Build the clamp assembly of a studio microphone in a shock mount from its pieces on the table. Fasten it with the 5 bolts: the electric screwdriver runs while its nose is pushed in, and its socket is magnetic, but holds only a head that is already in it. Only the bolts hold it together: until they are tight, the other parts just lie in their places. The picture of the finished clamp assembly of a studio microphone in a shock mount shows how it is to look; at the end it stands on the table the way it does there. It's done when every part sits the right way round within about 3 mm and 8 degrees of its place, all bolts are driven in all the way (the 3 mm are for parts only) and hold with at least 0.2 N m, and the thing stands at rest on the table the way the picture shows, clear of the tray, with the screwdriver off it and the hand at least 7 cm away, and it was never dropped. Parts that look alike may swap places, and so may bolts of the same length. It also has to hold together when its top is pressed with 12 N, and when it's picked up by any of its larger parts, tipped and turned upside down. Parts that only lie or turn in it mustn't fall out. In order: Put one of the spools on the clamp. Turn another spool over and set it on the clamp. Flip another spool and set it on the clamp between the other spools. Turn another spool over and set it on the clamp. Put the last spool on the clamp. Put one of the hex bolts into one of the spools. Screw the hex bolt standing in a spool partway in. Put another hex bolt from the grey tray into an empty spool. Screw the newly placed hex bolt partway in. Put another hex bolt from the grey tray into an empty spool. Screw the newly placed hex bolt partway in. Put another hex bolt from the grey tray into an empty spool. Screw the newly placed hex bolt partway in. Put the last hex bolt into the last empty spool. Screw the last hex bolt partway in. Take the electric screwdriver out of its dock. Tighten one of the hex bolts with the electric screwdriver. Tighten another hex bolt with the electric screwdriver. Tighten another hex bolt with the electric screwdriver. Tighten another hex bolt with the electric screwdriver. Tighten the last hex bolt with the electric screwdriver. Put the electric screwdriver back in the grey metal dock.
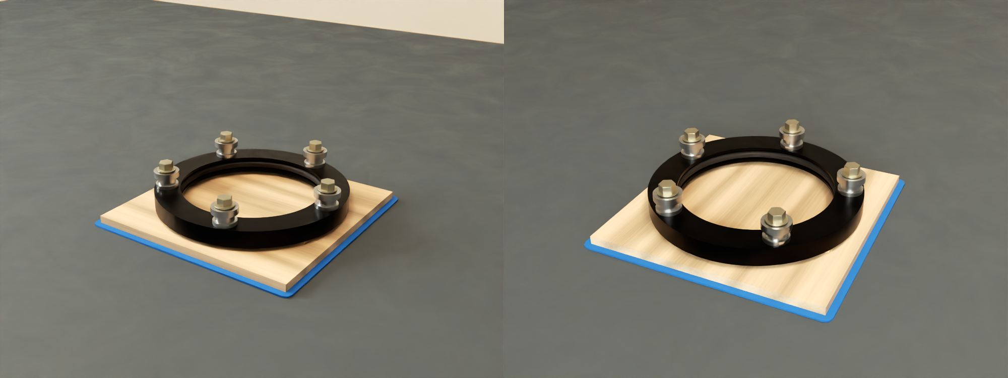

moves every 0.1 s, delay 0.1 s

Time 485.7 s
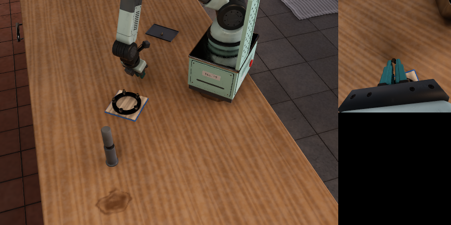C549 R468776538518588543590503456011e480653541

R496502451513472495500
R495501452513472496500
R494502455513473498500
R494504462511476500500
R495508469509479501500
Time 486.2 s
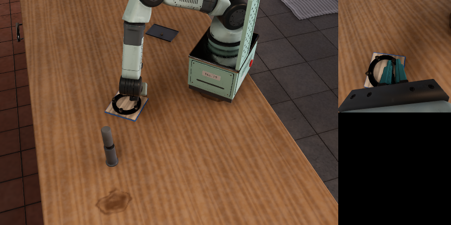C549 R466777514496575566600501504011e483665513

R496513479508483501500
R498515489506489501500
R500514496
R500509499500498500500
R500504500
